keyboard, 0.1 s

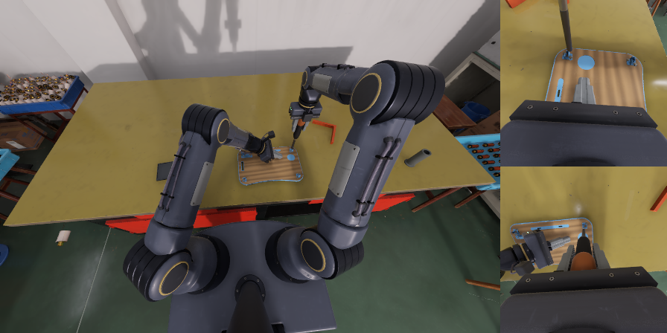R 210 536 513, 0 100 -1, 100 0 9, 34. L 147 691 471, 77 64 7, 9 0 -100, 0. Base. Camera 717, 0 86 51, 100 0 0

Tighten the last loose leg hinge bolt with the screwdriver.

R> f3 x10
